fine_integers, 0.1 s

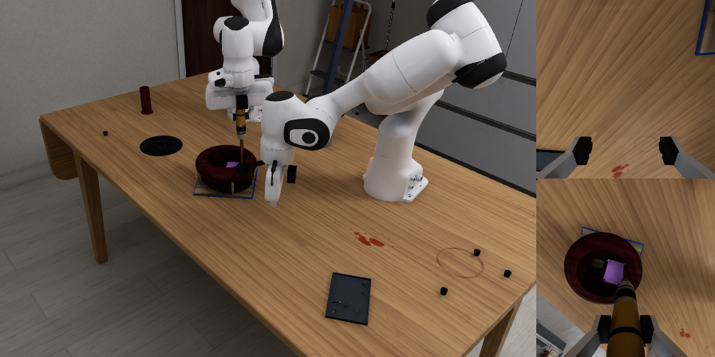R 384 20 226, -4 0 -100, -87 50 4, 30. L 467 276 114, 0 0 -100, -76 -66 0, 71. Camera 1236 1090 859, -57 -63 -53, -75 66 3
38449,1975,22554,15587,-26858,-380,2950,46735,27614,11388,-28549,13030,-30,7060

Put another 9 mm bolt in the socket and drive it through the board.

38453,1972,22504,15570,-26847,-423,0,46736,27613,11388,-28560,13039,-44,7060
